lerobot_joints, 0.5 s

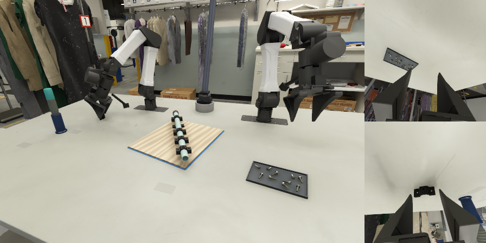R joints -32 -15 143 25 111 32, 256 -468 24, 17 -53 -83, 93 35 -3, 64. L joints -23 -13 116 53 88 -4, 313 402 126, 40 13 -91, -31 95 0, 61. Camera 971 268 381, -84 -35 -41, -37 93 -4
{"right_j1.pos": -31.8, "right_j2.pos": -15.5, "right_j3.pos": 143.3, "right_j4.pos": 25.3, "right_j5.pos": 111.1, "right_j6.pos": 31.8, "right_grip.pos": 85, "left_j1.pos": -22.7, "left_j2.pos": -13.4, "left_j3.pos": 116.2, "left_j4.pos": 52.6, "left_j5.pos": 87.8, "left_j6.pos": -4.2, "left_grip.pos": 82}

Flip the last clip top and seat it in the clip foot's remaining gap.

{"right_j1.pos": -25.5, "right_j2.pos": -24.4, "right_j3.pos": 154.5, "right_j4.pos": 13.0, "right_j5.pos": 120.9, "right_j6.pos": 34.1, "right_grip.pos": 84, "left_j1.pos": -22.7, "left_j2.pos": -13.4, "left_j3.pos": 116.2, "left_j4.pos": 52.6, "left_j5.pos": 87.8, "left_j6.pos": -4.2, "left_grip.pos": 82}
